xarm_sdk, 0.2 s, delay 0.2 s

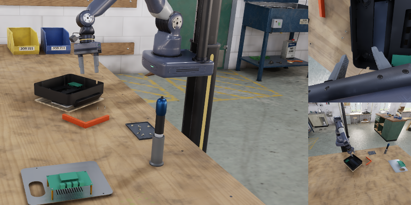R 535 216 141, -1 32 -95, 75 -63 -22, 58. Base. Camera 1053 1991 664, -40 -85 -33, -91 40 8
arm.set_servo_cartesian([534.8, 215.6, 141.0, -166.6, -13.4, 46.8])
arm.set_gripper_position(445)
base.move(0.0, 0.0, 0.0)

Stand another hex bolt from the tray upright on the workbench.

arm.set_servo_cartesian([504.2, 317.5, 143.4, -160.2, -27.9, 54.9])
arm.set_gripper_position(407)
base.move(0.1, -0.2, 0.0)
